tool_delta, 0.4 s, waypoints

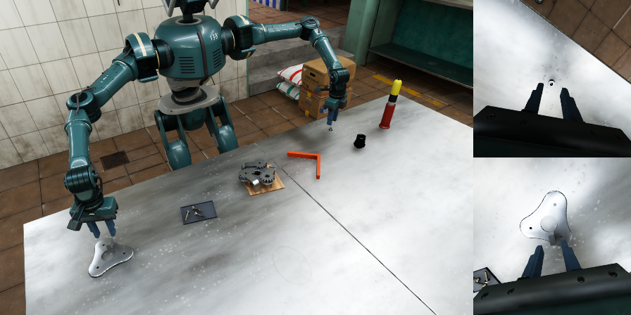R -409 733 593, 0 100 0, -99 0 -12, 34. L 407 754 1218, 0 100 0, 66 0 75, 34. Base. Camera 806, -2 62 79, 100 3 0

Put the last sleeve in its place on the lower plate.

R500500500500500500500 L498500535500500499491 B500500500
